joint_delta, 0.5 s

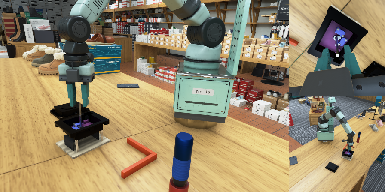R joints -32 47 14 95 -16 40 -46, 393 314 155, 0 -1 -100, 98 18 0, 30. Camera 81 870 389, 17 -93 -32, -98 -19 4

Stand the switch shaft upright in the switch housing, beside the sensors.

R499502499501499497501497
